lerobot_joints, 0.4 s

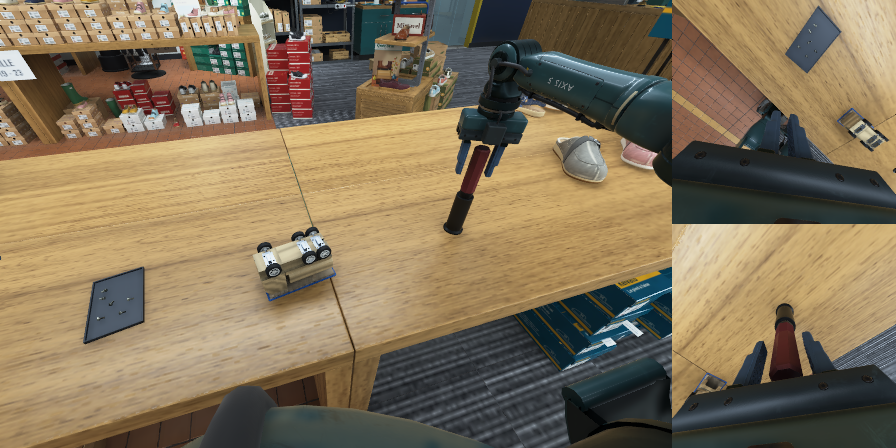R joints 98 54 -96 59 -86 93 32, 548 -460 177, -1 1 -100, -45 -89 0, 50. L joints 104 62 -79 110 -75 109 87, 398 286 282, 0 0 -100, 58 -82 0, 12. Torso joints 328. Base. Head -16 42. Camera 110 -23 502, 71 -20 -67, -27 -96 0
{"right_j1.pos": 98.3, "right_j2.pos": 53.6, "right_j3.pos": -96.4, "right_j4.pos": 58.6, "right_j5.pos": -85.8, "right_j6.pos": 92.9, "right_j7.pos": 31.9, "right_grip.pos": 46, "left_j1.pos": 103.8, "left_j2.pos": 62.1, "left_j3.pos": -78.9, "left_j4.pos": 110.1, "left_j5.pos": -75.1, "left_j6.pos": 109.2, "left_j7.pos": 86.6, "left_grip.pos": 10, "t1.pos": 327.9, "forward.pos": 0.0, "left.pos": 0.0, "turn_left.pos": 0.0, "pan.pos": -15.8, "tilt.pos": 42.1}

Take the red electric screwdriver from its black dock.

{"right_j1.pos": 97.3, "right_j2.pos": 54.1, "right_j3.pos": -97.2, "right_j4.pos": 59.3, "right_j5.pos": -85.5, "right_j6.pos": 91.2, "right_j7.pos": 32.1, "right_grip.pos": 46, "left_j1.pos": 103.8, "left_j2.pos": 62.2, "left_j3.pos": -79.0, "left_j4.pos": 110.1, "left_j5.pos": -75.2, "left_j6.pos": 109.2, "left_j7.pos": 86.5, "left_grip.pos": 10, "t1.pos": 328.2, "forward.pos": 0.1, "left.pos": 0.1, "turn_left.pos": 0.0, "pan.pos": -15.7, "tilt.pos": 42.0}
